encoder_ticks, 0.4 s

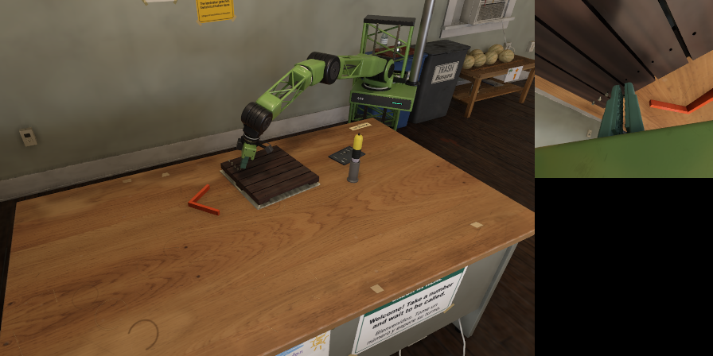R joints 15 72 32 -17 73 54, 1149 -360 69, 0 -29 -96, 90 42 -13, 6. Torso joints 569. Base. Camera 2289 223 876, -77 -32 -56, -38 93 -1
2218,2863,2412,1856,2877,2659,6,569,0,0,2048

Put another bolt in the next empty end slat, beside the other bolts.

2219,2869,2411,1856,2871,2660,0,569,0,0,2048
